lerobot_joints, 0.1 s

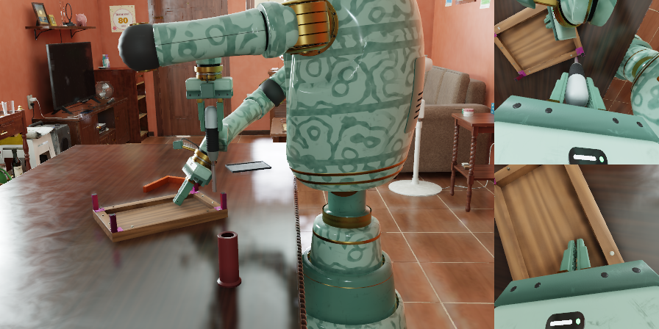R joints 57 12 -96 84 37 -57 -110, 462 63 26, 45 38 -81, 63 -77 -1, 4. L joints 88 36 -89 131 118 -109 57, 326 108 252, 1 -2 -100, -95 -30 0, 32. Torso joints 369. Base. Camera -227 1250 483, 36 -90 -26, -93 -37 -3
{"right_j1.pos": 56.6, "right_j2.pos": 11.9, "right_j3.pos": -96.0, "right_j4.pos": 83.9, "right_j5.pos": 37.0, "right_j6.pos": -56.7, "right_j7.pos": -110.0, "right_grip.pos": 4, "left_j1.pos": 88.5, "left_j2.pos": 36.3, "left_j3.pos": -89.1, "left_j4.pos": 131.4, "left_j5.pos": 118.2, "left_j6.pos": -109.3, "left_j7.pos": 57.4, "left_grip.pos": 29, "t1.pos": 369.0, "forward.pos": 0.0, "left.pos": 0.0, "turn_left.pos": 0.0}

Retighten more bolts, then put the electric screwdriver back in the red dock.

{"right_j1.pos": 56.5, "right_j2.pos": 11.7, "right_j3.pos": -96.2, "right_j4.pos": 83.4, "right_j5.pos": 37.2, "right_j6.pos": -56.5, "right_j7.pos": -110.2, "right_grip.pos": 6, "left_j1.pos": 89.7, "left_j2.pos": 41.1, "left_j3.pos": -87.0, "left_j4.pos": 128.8, "left_j5.pos": 121.3, "left_j6.pos": -110.3, "left_j7.pos": 50.4, "left_grip.pos": 21, "t1.pos": 368.9, "forward.pos": 0.0, "left.pos": -0.1, "turn_left.pos": 0.0}
